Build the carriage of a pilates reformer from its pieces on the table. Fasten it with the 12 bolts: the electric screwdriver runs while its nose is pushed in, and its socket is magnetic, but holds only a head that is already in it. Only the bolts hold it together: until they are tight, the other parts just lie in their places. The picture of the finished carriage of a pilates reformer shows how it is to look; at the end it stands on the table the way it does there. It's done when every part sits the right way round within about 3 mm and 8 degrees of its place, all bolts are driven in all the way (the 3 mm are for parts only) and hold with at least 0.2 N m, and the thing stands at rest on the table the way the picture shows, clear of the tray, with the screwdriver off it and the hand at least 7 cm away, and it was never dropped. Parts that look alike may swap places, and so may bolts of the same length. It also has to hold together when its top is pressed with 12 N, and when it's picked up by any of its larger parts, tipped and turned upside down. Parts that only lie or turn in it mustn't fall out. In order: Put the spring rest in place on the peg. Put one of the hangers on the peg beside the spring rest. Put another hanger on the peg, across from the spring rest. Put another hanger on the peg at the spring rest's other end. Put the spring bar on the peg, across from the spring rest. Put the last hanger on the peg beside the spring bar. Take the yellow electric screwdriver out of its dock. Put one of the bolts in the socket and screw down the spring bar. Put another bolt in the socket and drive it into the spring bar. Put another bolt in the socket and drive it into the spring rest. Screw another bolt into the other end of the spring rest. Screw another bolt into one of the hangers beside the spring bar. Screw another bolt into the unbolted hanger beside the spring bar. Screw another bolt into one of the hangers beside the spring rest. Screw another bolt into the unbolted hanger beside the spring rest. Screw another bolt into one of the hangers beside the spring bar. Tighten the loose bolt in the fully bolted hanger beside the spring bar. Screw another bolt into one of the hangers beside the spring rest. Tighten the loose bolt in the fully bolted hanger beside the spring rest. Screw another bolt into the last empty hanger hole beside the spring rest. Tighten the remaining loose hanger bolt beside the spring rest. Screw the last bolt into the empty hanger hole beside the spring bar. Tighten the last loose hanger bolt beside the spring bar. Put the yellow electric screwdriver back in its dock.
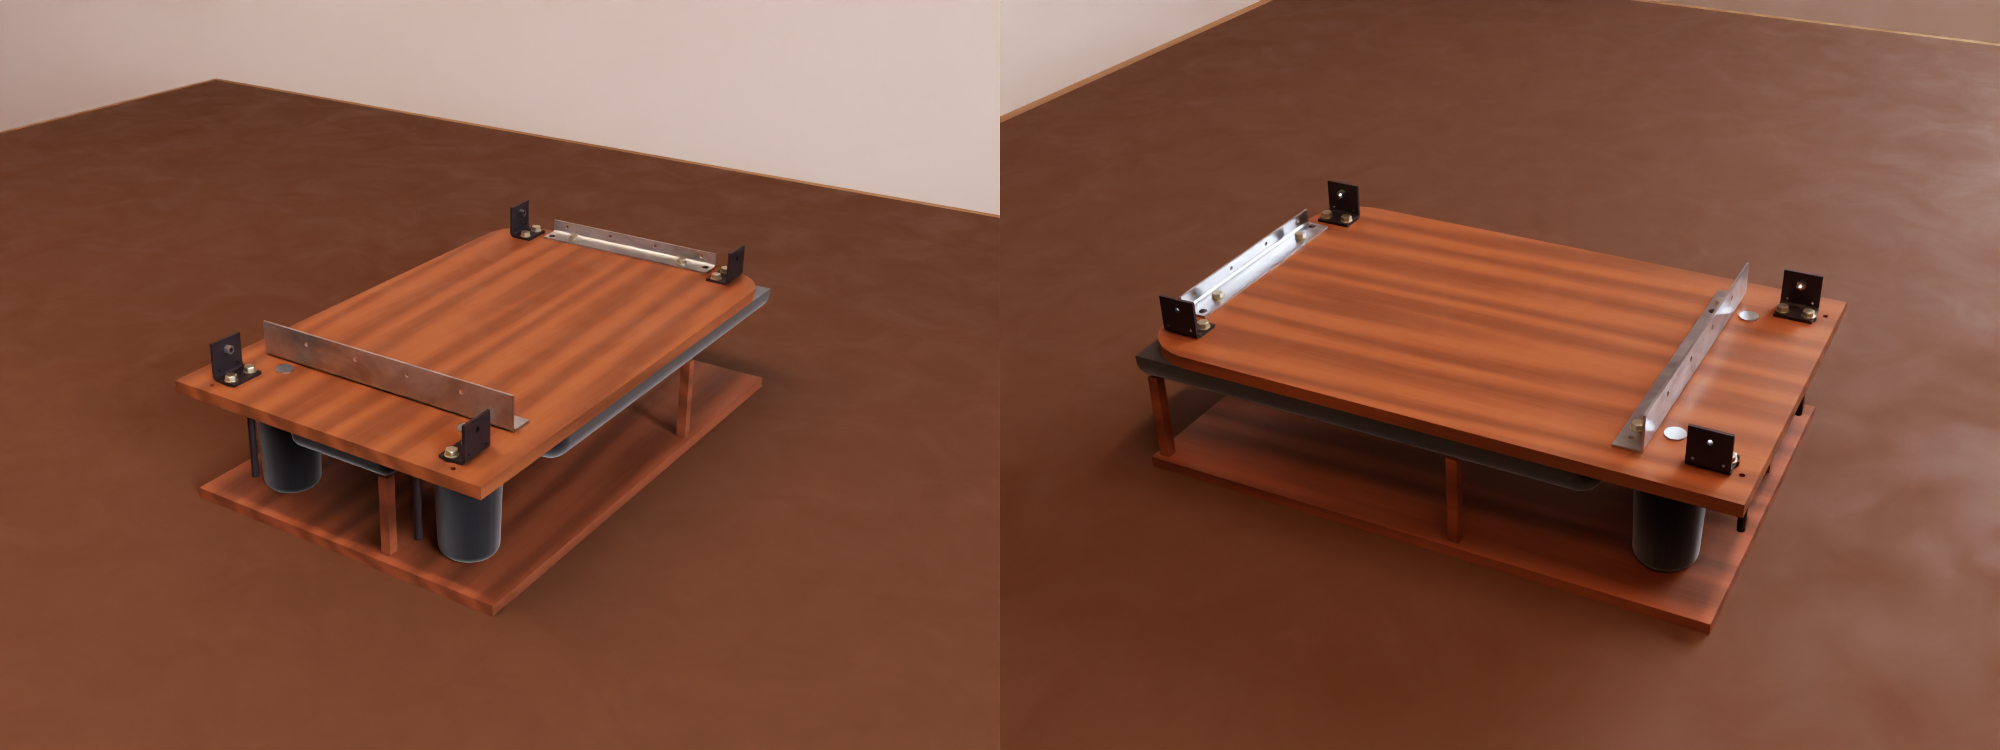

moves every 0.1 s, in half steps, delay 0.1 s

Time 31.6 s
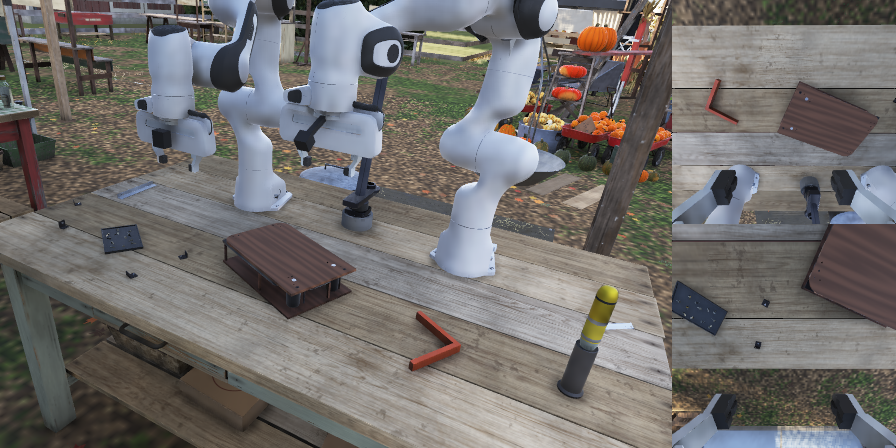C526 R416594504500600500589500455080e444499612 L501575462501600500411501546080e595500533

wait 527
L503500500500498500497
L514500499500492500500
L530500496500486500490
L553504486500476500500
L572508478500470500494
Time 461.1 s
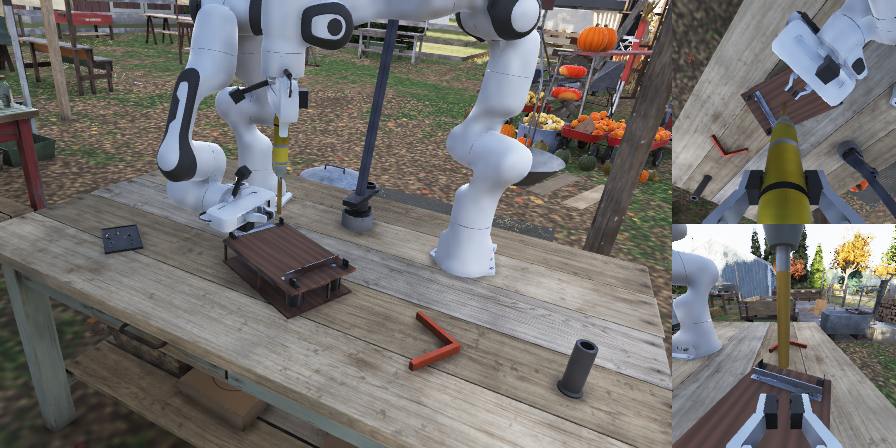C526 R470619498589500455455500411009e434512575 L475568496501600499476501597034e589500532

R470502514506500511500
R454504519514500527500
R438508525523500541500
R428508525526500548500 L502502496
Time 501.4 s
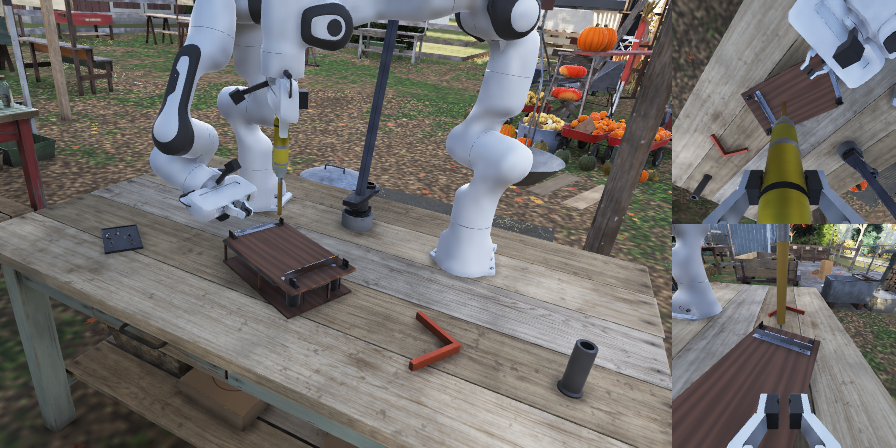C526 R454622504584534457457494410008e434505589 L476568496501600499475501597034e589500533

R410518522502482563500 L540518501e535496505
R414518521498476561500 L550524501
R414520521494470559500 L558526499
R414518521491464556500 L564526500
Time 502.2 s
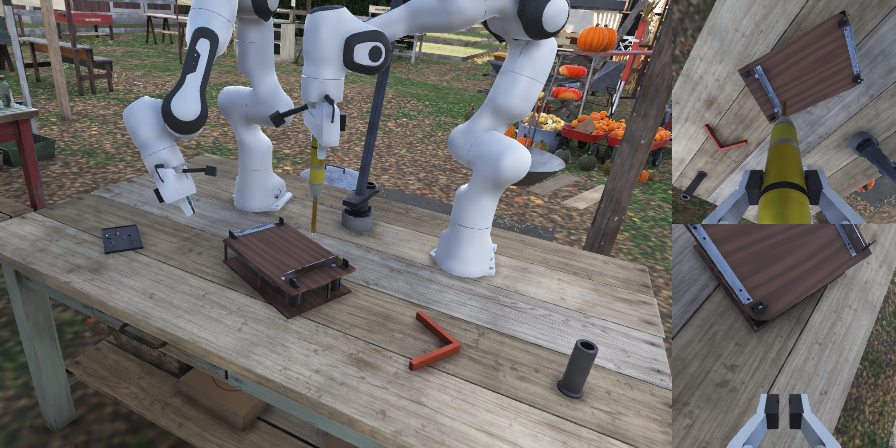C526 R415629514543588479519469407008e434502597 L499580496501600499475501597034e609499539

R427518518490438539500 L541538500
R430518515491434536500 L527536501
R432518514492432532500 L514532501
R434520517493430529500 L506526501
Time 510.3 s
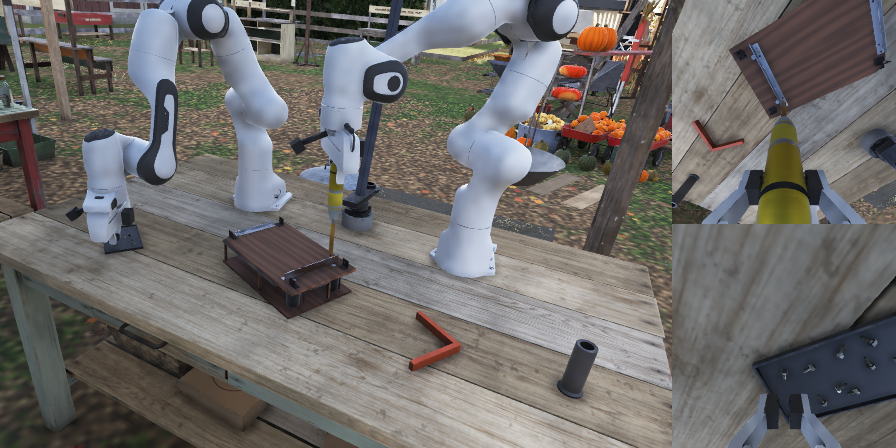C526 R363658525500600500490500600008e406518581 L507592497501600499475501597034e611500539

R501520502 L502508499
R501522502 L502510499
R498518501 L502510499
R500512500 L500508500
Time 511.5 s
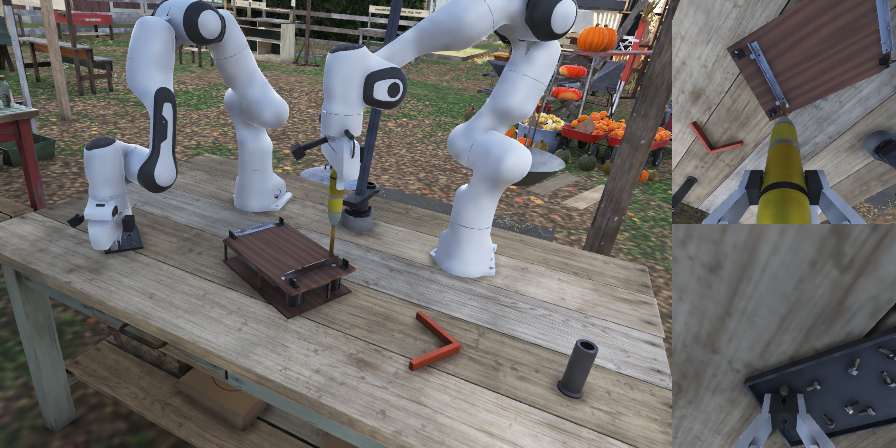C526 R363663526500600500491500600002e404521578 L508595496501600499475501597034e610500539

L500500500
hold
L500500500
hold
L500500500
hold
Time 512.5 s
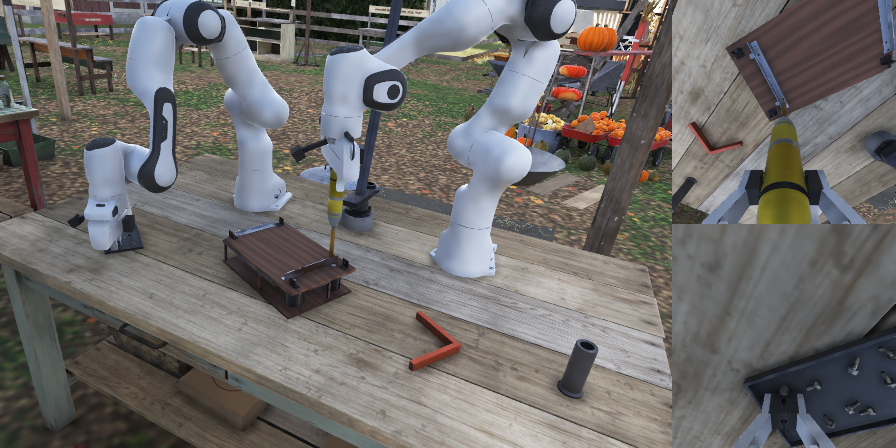C526 R363663526500600500491500600002e404521578 L508596496501600499475501597034e610500539

hold
hold
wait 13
R500496500 L500500500
R500486500 L500502500
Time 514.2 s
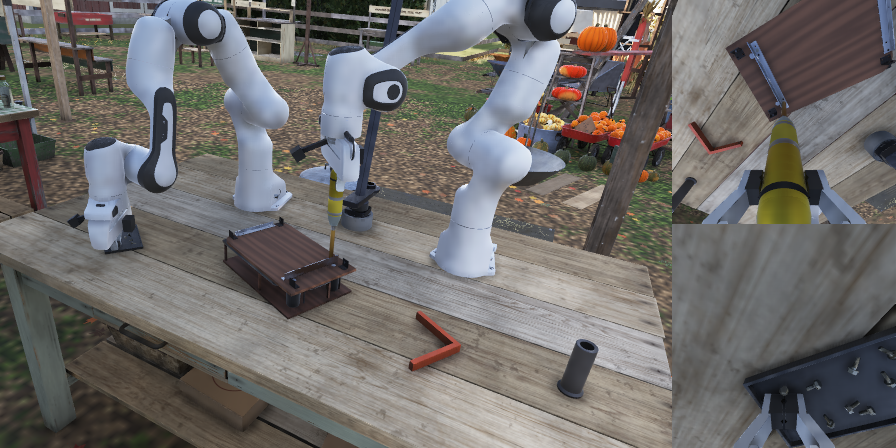C526 R363663526500600500491500600002e404521578 L508596496501600499475501597034e610500539

R499474498 L500506500
R500462500497508497500 L500508500
R502456499497522493500 L502508499
R509456498495540484500 L502510499
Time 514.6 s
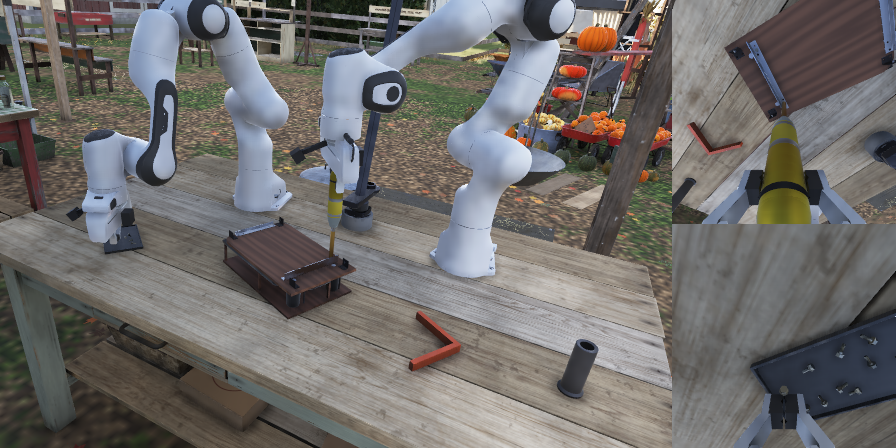C526 R363657526501600499496501600002e406518581 L508597496501600500475501597034e609499539

R517462499494552477500
R520464499496558473500 L501508502
R523466500497560471500 L501508502
R526470500500560469500 L501510502
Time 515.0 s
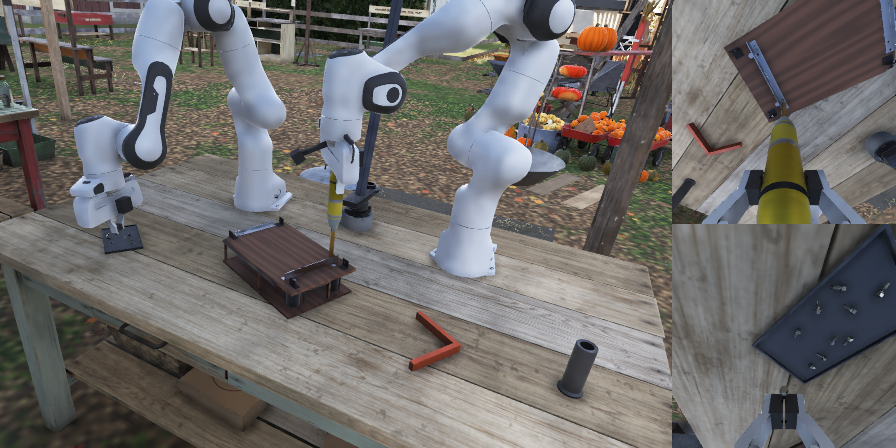C526 R366649526515598492534502594002e409513587 L508597496501600500475501597034e609499538

R530474502502560468500
R531474500504558466500 L501510502
R530474502508558465500 L500510500
R530476502511556463500 L500512500
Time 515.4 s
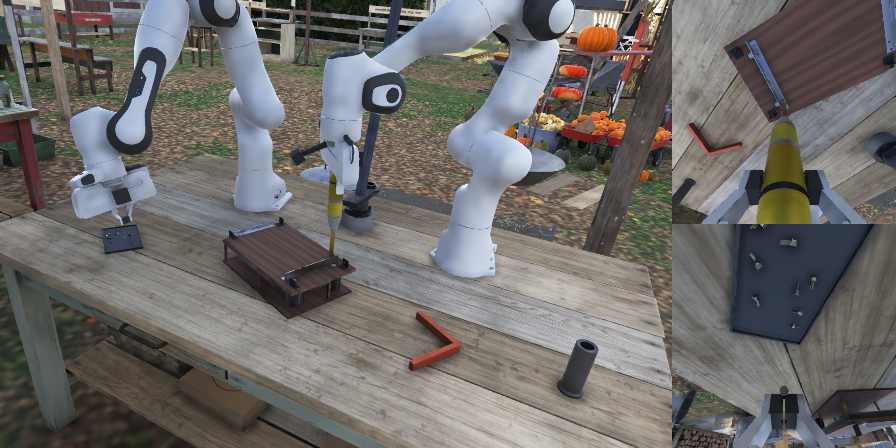C526 R373643526532593483571488570002e411510591 L508598497501600499475501597034e609499538

R531478500513556462500
R534478501514554460500
R534478501517552461500 L503510500
R535480502519550459500
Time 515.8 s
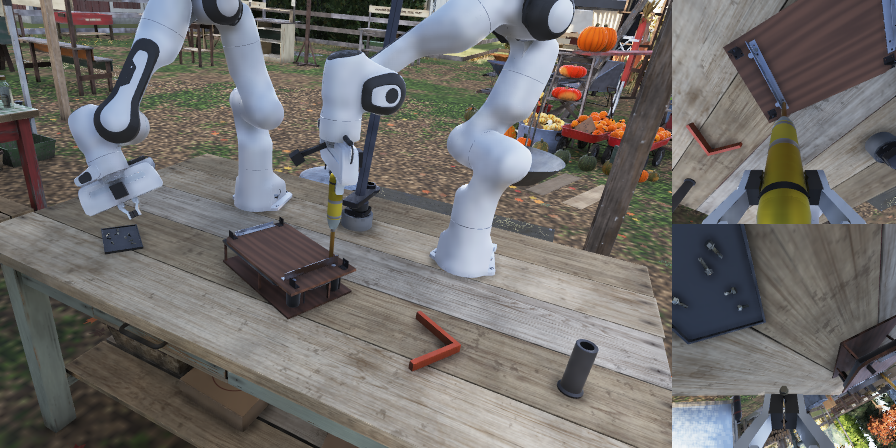C526 R379639526548584475585461534002e413509594 L507598496502600500475501597034e608499538

R537482501520548458500
R538482503524546457500
R538480500526544456500
R538482500526542456500
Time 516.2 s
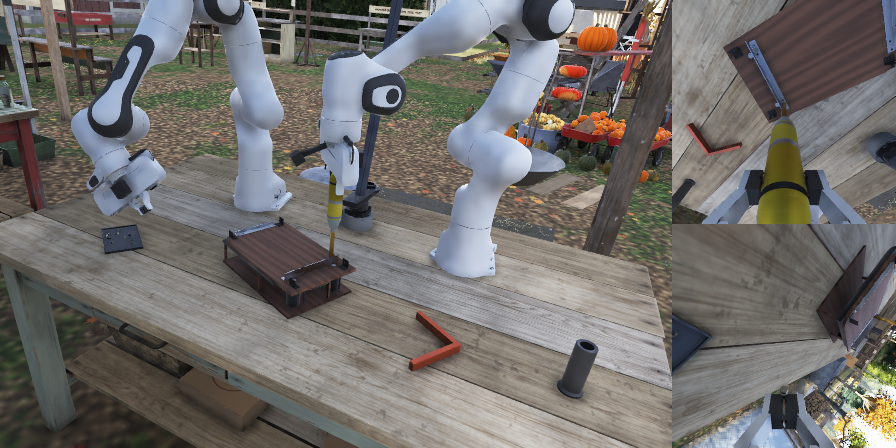C526 R387634526562572469575434495002e414508595 L508598496501600500475501597034e608499538

R538484500528540455500
R537484501530536455500
R537484501532534454500
R537486501533532452500
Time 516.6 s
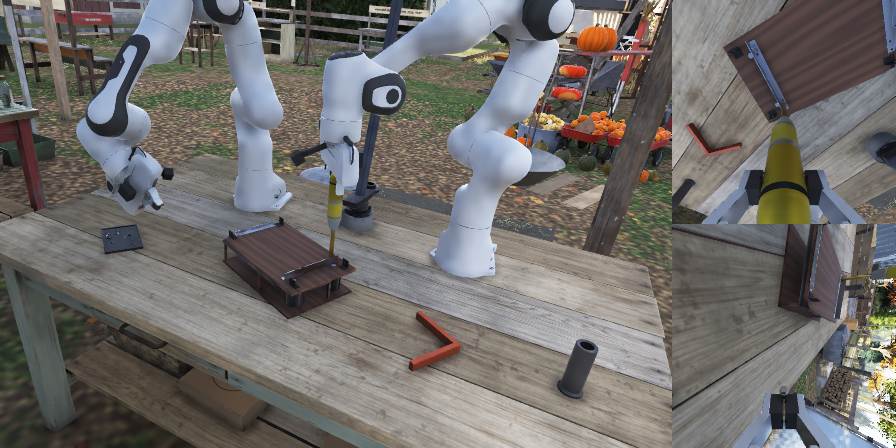C526 R396631526573557463543419461002e414508596 L508598496501600500475501597034e608499538

R536486499535530451500
R537486498535528451500
R537484498535524451500
R538484500537522450500
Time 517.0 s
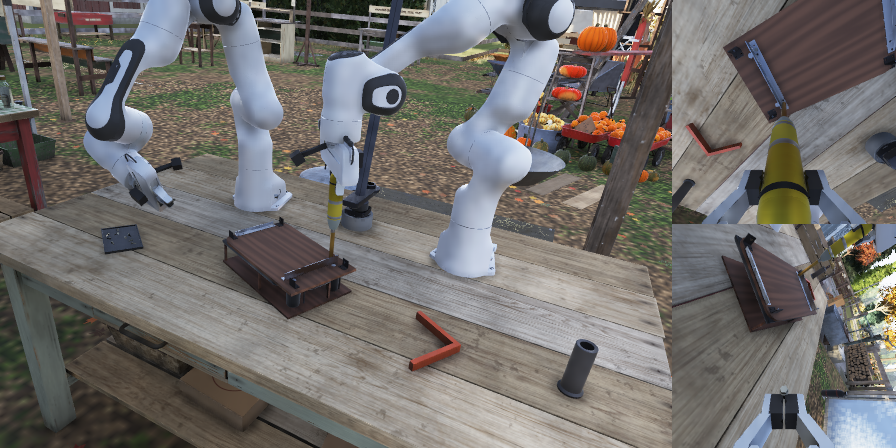C526 R404628526582540458503425434002e412509595 L508598496501600500475501597034e608499538

R540486499538518449500
R542488494538516449500
R541488493539512450500
R541490493539510450500
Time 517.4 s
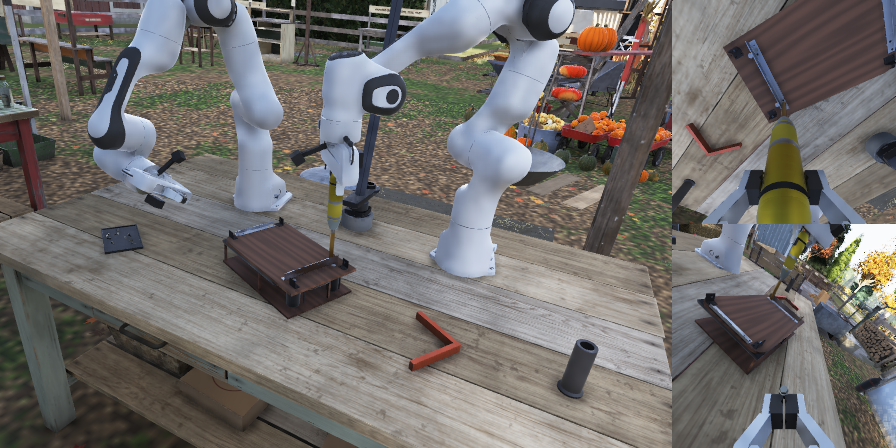C526 R412625525587521456469453417002e410510594 L508598496501600500475501597034e608499538

R539492491538508451500
R536494491533506458500
R530496489526502466500 L501506502
R525498490518500478500 L501502502500494500500
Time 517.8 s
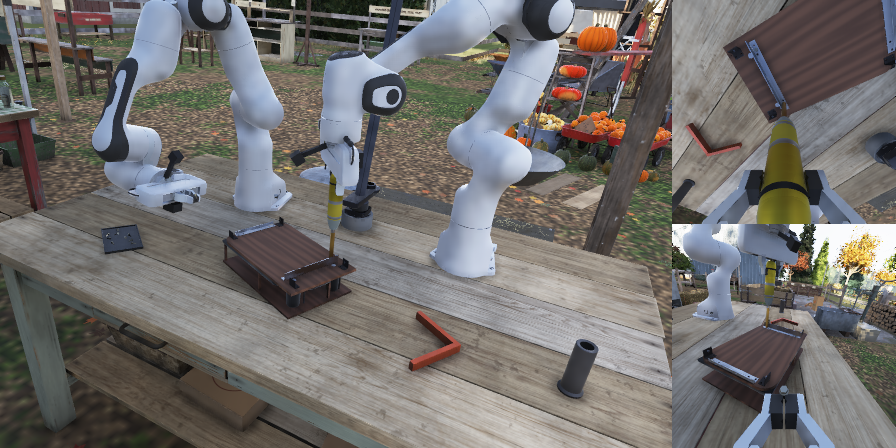C526 R420623524589505454455490411002e406513591 L508598496501600500475501597034e608499538

R519500492510500487500 L501496502500490500500
R509500495 L502498499500492500500
R503500497
hold
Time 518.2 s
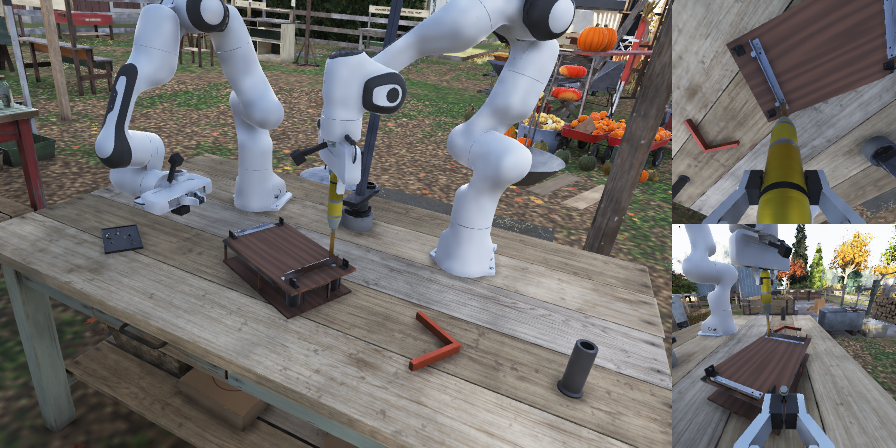C526 R423623522589500455455500411002e405515589 L508598496501600500471501596034e609499539

R500500500
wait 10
L500500500
L501490502
L501480502
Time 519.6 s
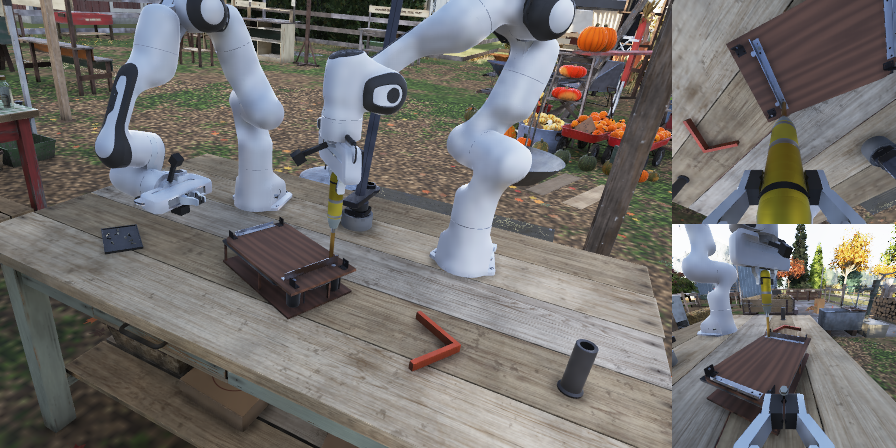C526 R423623522589500455455499411002e405514589 L508597497501600499470501596034e609499539

L500480500
hold
hold
hold
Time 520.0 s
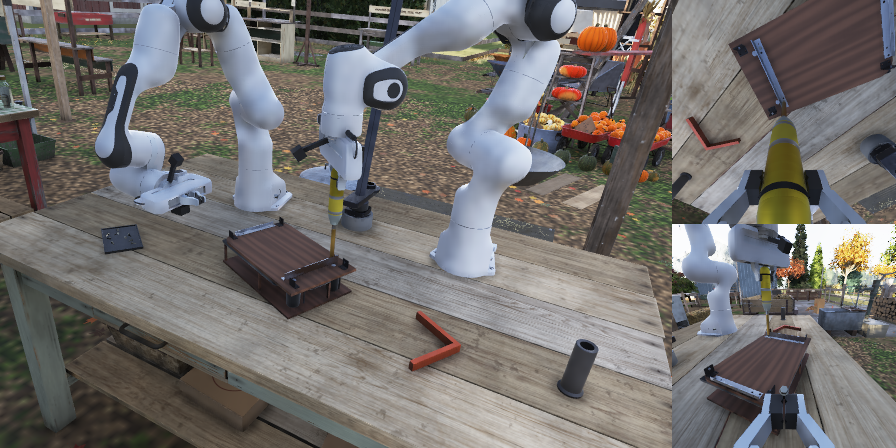C526 R423623522589500455455499411002e405514589 L508595497501600499470501596034e610500539

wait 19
R506496498 L500492500
R518488491 L500484500
R538482480 L498472501
R557476469 L498462501
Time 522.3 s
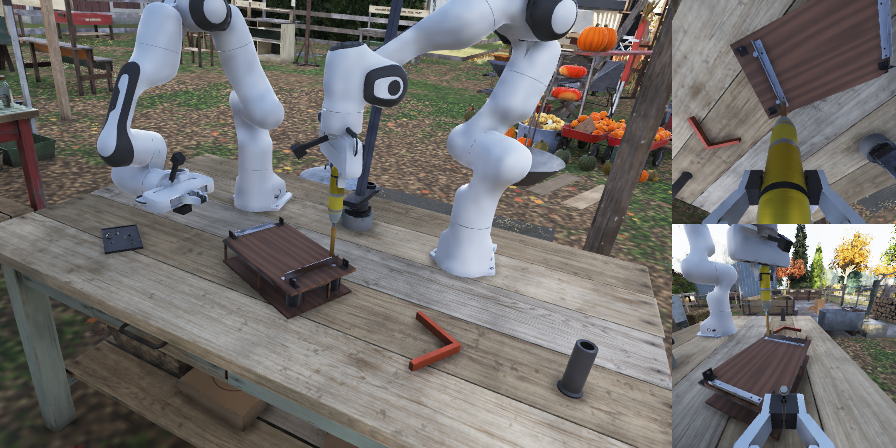C526 R426621521589500455455500411002e406514589 L508593497501600499470501596034e611500540

R577476461 L487454500
R592480454 L470448498500502500500
R598490449 L456450500500504500500
R595498452 L442452501
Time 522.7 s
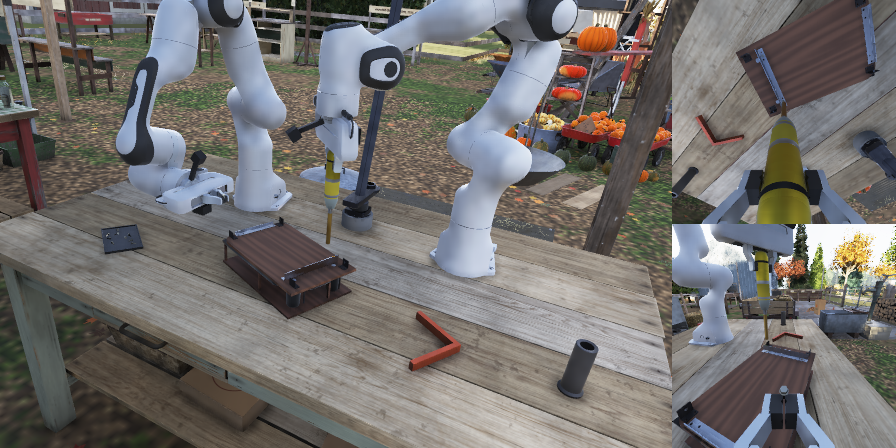C526 R445617511589500455455499411002e416510587 L502582496501600499472501596034e610500539

R587506458 L433458500500502500500
R575516460 L431462497500504500500
R565524463 L431466497
R557528469 L432468498
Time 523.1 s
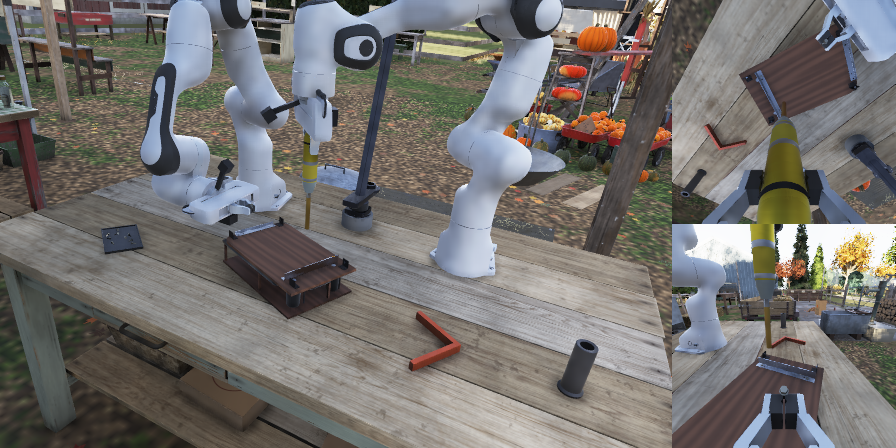C526 R460619503589500455455499411002e419511582 L490575496502600499473501596034e602499537

R552524476 L439470501500502500500
R545514476 L450472499
R539504479 L462476500500502503500
R533500484 L472482500500502503500
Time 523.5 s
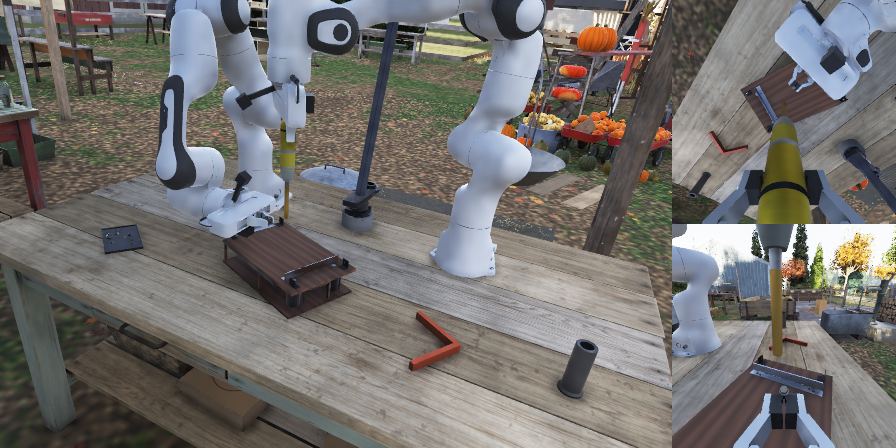C526 R471623498589500455455500411002e419516575 L478569496502600499474501597034e591500533

R522500490 L482488499
hold
hold
R500500500 L500498500
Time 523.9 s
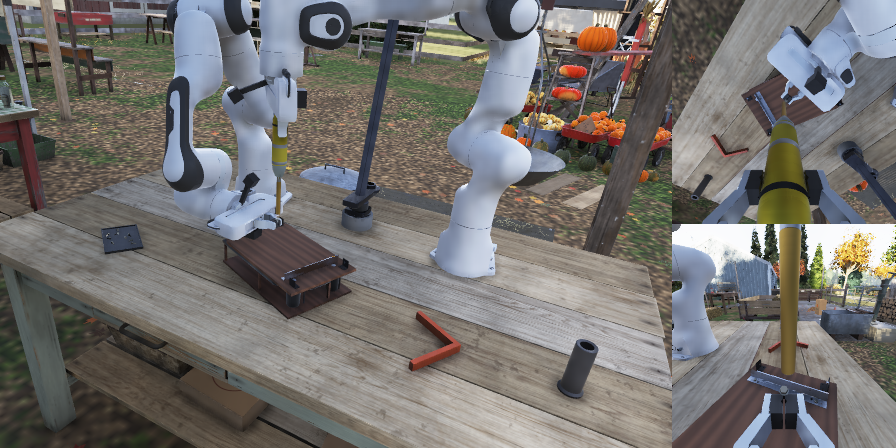C526 R475623496589500455455499411002e420516574 L475568496501600499475501597034e588501532

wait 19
R500500500500500500509
R503494497
R507484492
R507482492500500500509
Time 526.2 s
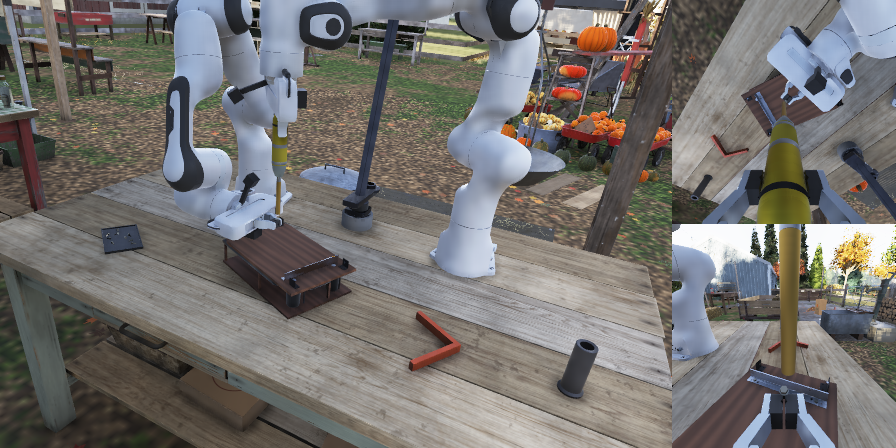C526 R475622496589500455455500411002e420516574 L475568496501600499475501597034e588501532

R502486496500500500509
R500492500500500500509
R500492500
R500492500500500500509
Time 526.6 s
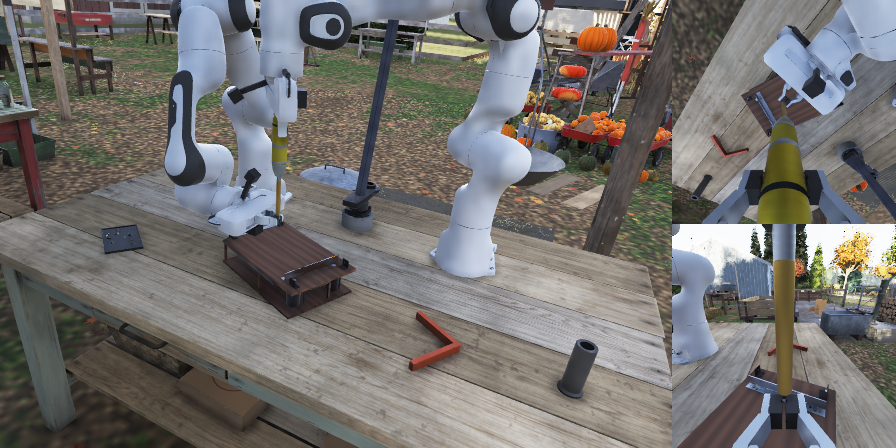C526 R476619494589500455455500411002e422514575 L475568496501600499475501597034e588501532

R499490498
R499492498499500498509
hold
hold
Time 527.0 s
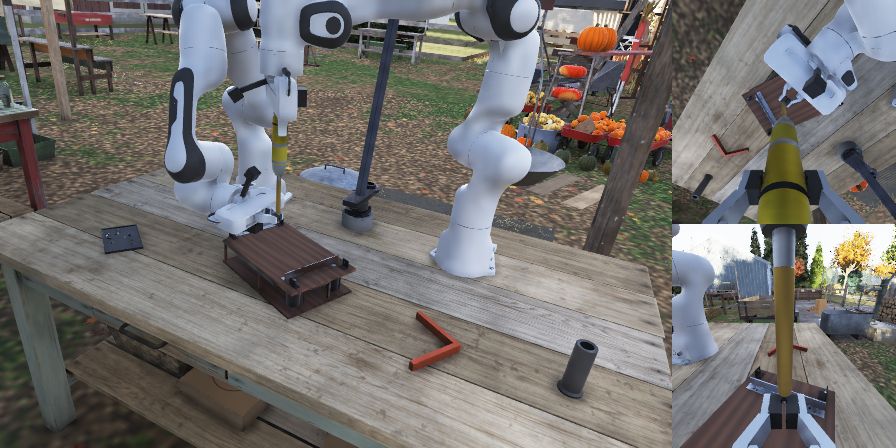C526 R476618494589500455455500411003e423513576 L475567495501600499475501597034e588501532

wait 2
R500498500500500500490
R498502501
R497506503
hold
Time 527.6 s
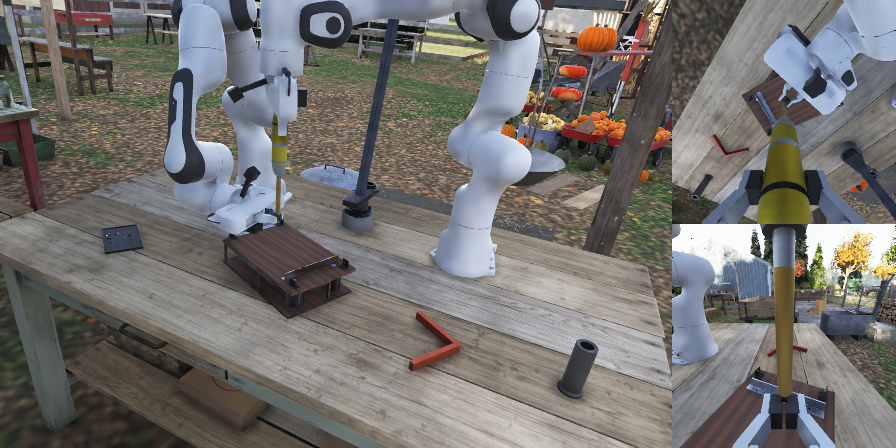C526 R476618495589500455455499411002e423514576 L475567496501600499475501597034e588501532

hold
R498498501
R498496501
R497494500
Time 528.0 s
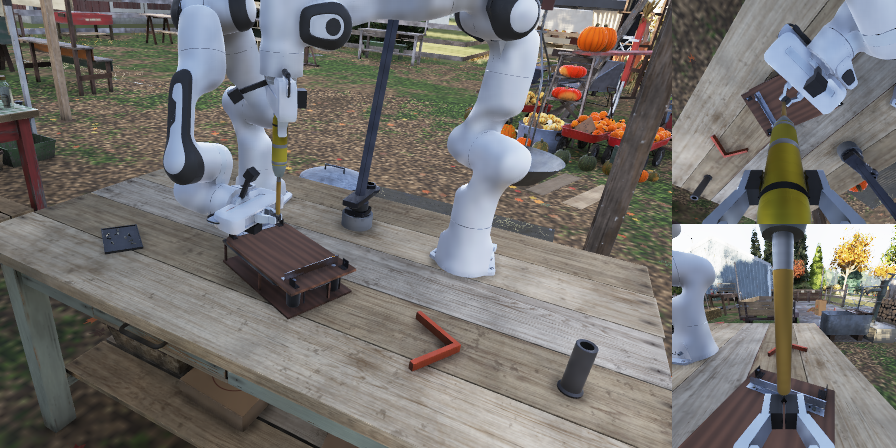C526 R475619495589500455455500411002e422514576 L475567496501600499475501597034e588501532

R499490498
R500488500
R500488500
R500490500
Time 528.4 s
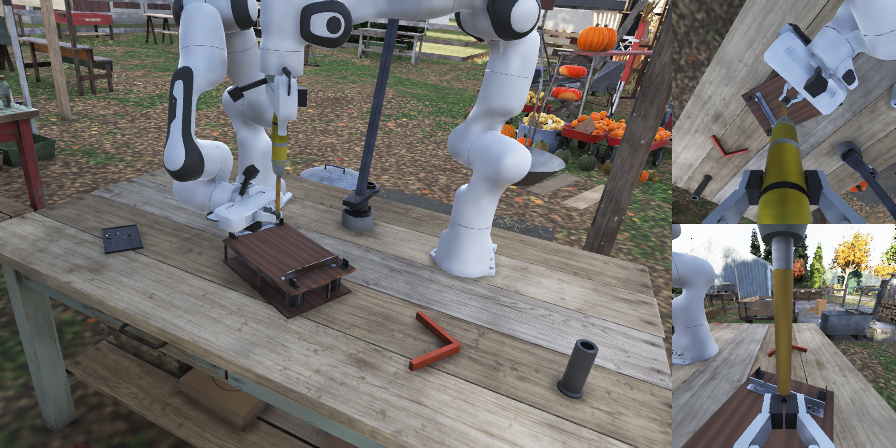C526 R475617495589500454454500411002e423513577 L475567496500600499475501597034e589501532

hold
hold
hold
R500500500
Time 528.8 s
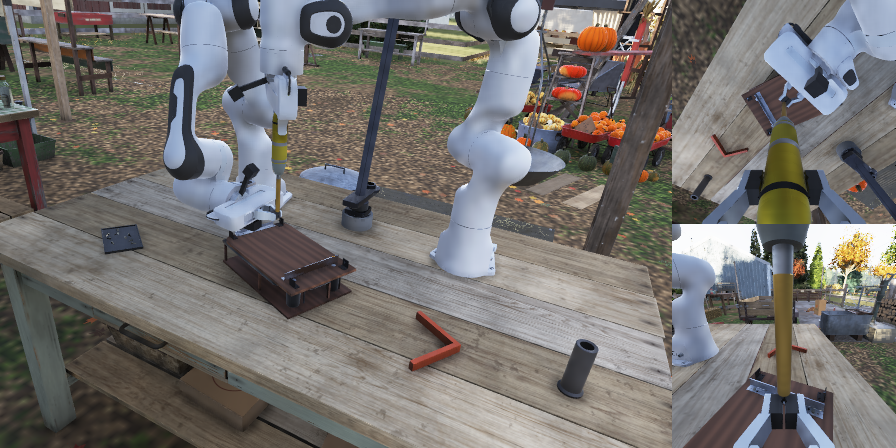C526 R475616495589500454454500411002e424512578 L475566496500600499475501597034e589501532

R500502500
R500502500
hold
hold
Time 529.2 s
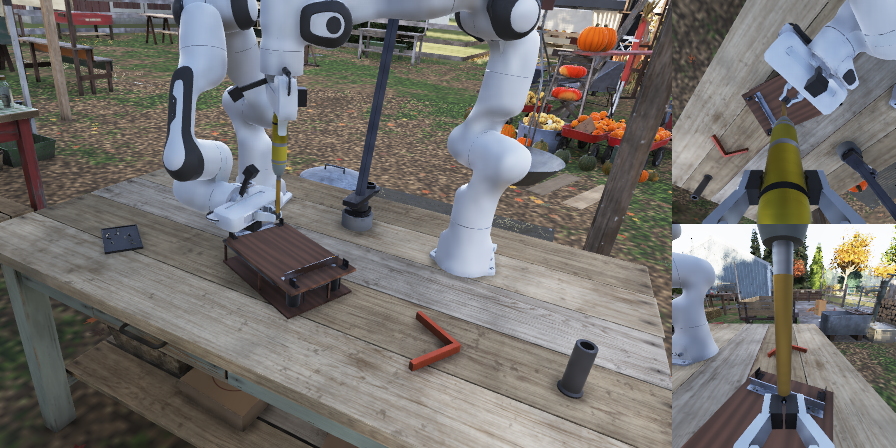C526 R475617495589500454454500411001e423513577 L475567496500600499475501597034e589501532

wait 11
R500500500
R500502500500500500514
R500502500500500500508
hold
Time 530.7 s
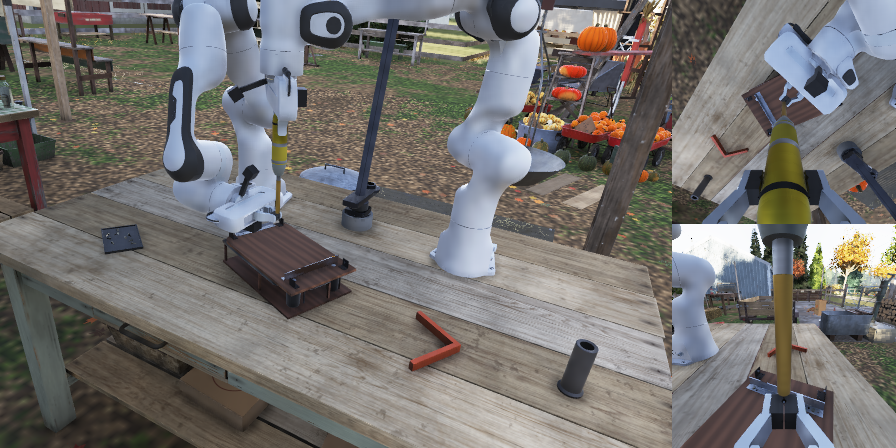C526 R475617495589500454454500411001e423513577 L475567496500600499475501597034e589501532

hold
hold
hold
R498498501
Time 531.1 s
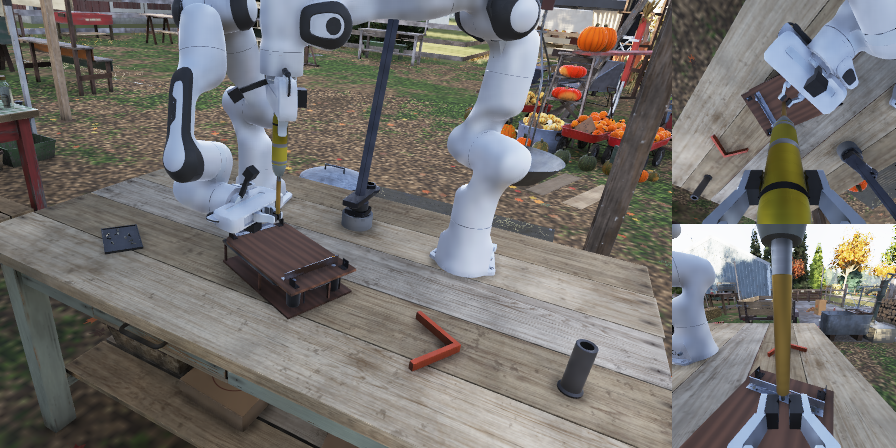C526 R475618495589500454454499411008e423513577 L475567496501600499475501597034e588501532

R489500506
R480502511
R470506514
R470508514
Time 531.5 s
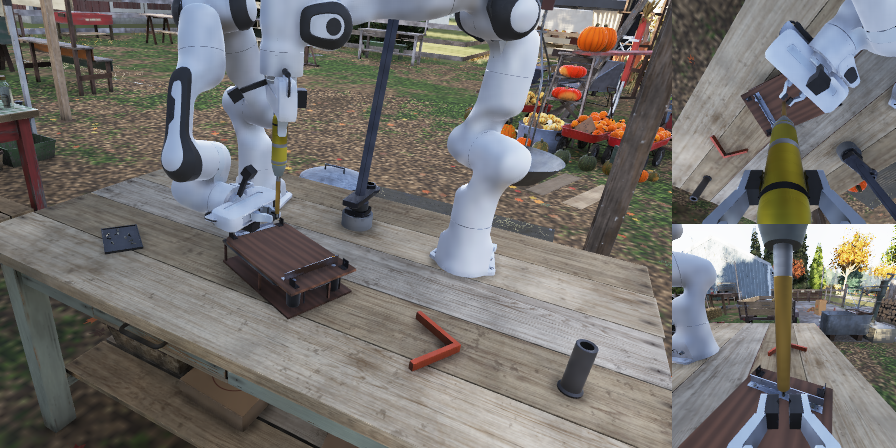C526 R473618496589500454455499411008e422513577 L475568496501600499475501597034e588501532

R482506509
hold
hold
hold
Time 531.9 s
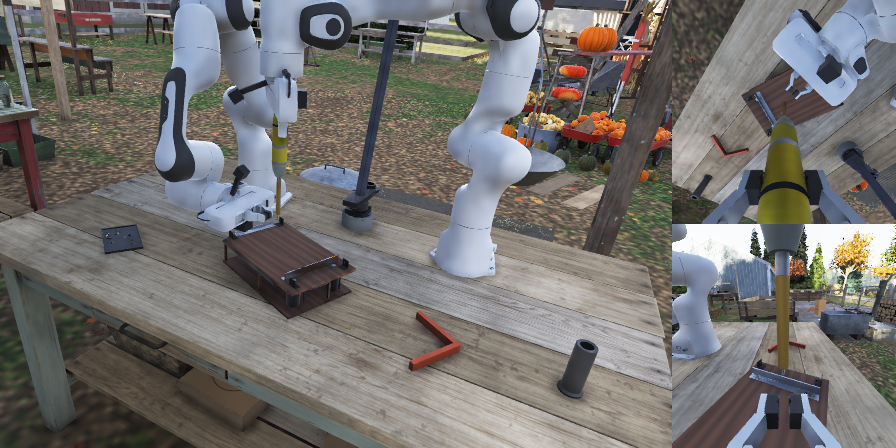C526 R469619498589500454454500411008e421513578 L475568496501600499475501597034e588501532

hold
hold
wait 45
R491500505498500501500
R479498509497500505500
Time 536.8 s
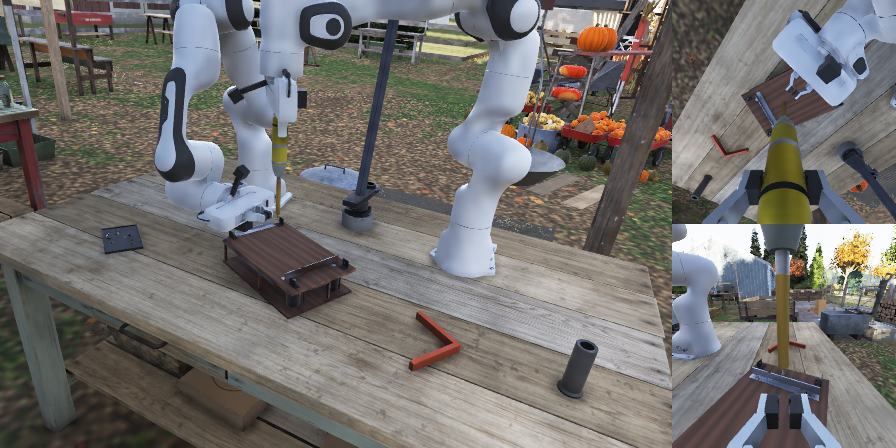C526 R469619498589500455455499411008e421513578 L475568496501600499475501597034e588501532

R461494516488500517500
R448490522478498533500
R435494524470494545500 L499500506
R428498525466492550500 L497502513
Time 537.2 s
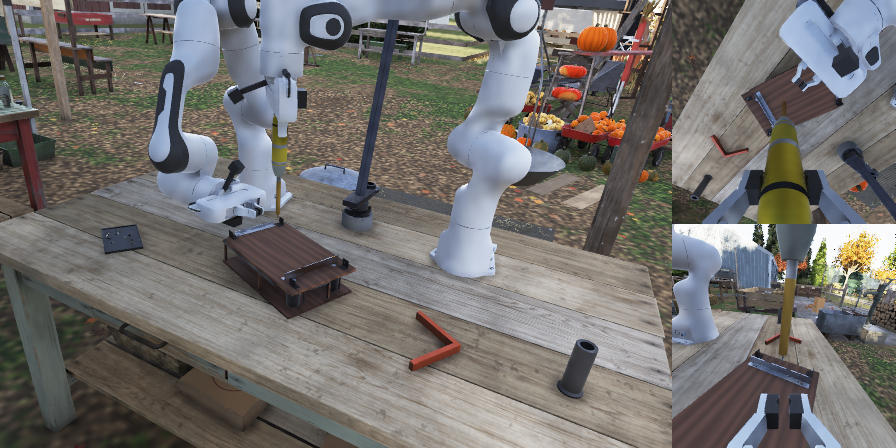C526 R462618501589507454456486411008e423510583 L475568496501600499475501597034e588501532

R422502524465488552500 L496506521
R422504524466486553500 L494508528
R422506524466482553500 L492512538
R419506524467480552500 L489512547
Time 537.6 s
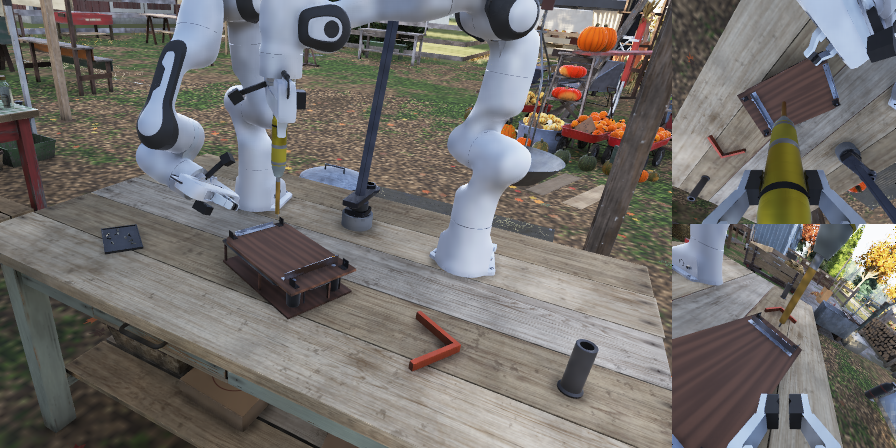C526 R444618507585531457478446419008e428504593 L474569500501600499475501597034e588501533

R416510524469478551500 L486516555
R418512525470474552500 L485516561
R419514524472472551500 L485518564
R418514523473468550500 L485516564
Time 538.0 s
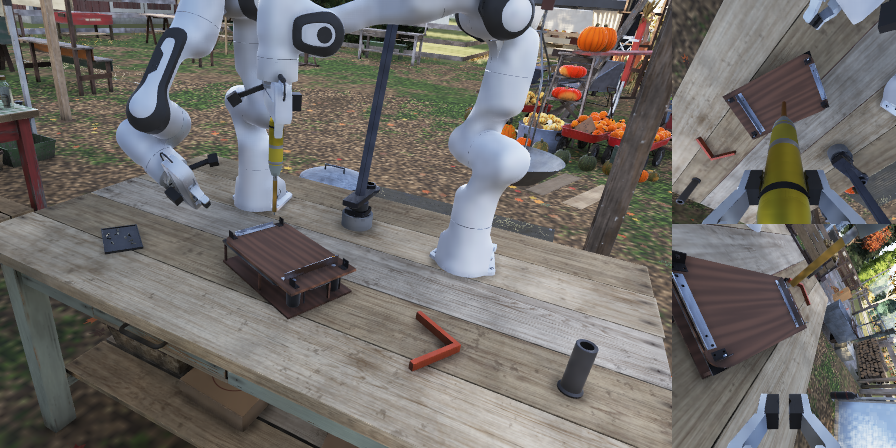C526 R428620511578549461511428432008e429503597 L471573511501600499475501597034e587501534

R418516523475466549500 L484518567
R420516521475464549500 L485522564
R422518522477462547500 L483524562
R421522523481460546500 L481526559
